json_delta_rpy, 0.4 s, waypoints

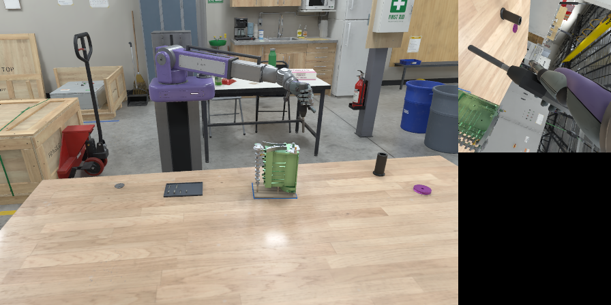R 568 546 279, 84 -42 -33, 46 89 5, 0, tips 65 96 79, 22 49 92, 5 39 87, -11 36 82, -28 45 78. Base. Camera 1814 114 659, -90 9 -42, 11 99 -1

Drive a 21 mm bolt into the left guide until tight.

{"arm": {"position": {"x": -0.2, "y": 0.3, "z": 0.5}, "rotation": {"roll": 0.1, "pitch": 0.3, "yaw": 0.0}, "thumb": {"thumb_x": -0.4, "thumb_y": -0.2, "thumb_z": 0.7}, "index": {"index_x": 0.0, "index_y": -1.9, "index_z": -3.5}, "middle": {"middle_x": 0.0, "middle_y": -1.4, "middle_z": -5.4}, "ring": {"ring_x": -0.2, "ring_y": -0.2, "ring_z": -4.1}, "little": {"little_x": 0.0, "little_y": -0.8, "little_z": -1.4}}, "base": {"forward": -18.7, "left": -35.4, "turn_left": 0.0}}
